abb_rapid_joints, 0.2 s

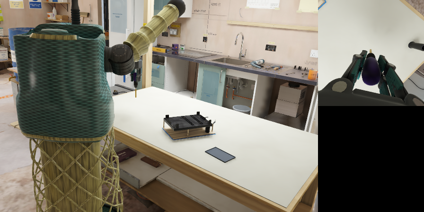R joints 130 33 31 110 115 51 76, 704 -214 264, 1 -1 -100, 41 91 0, 32. Torso joints 739. Base. Camera -1361 -481 800, 94 4 -34, 5 -100 4
MoveAbsJ [129.7,32.8,31.4,110.2,115.2,50.8,75.6], vmax, fine, tool0;
g_MoveTo 32.3;
Set_torso [739.0];
Set_base [0.0,0.0,0.0];

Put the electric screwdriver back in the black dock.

MoveAbsJ [127.3,29.4,35.5,108.8,116.0,51.3,71.0], vmax, fine, tool0;
g_MoveTo 0.2;
Set_base [0.1,0.0,0.0];
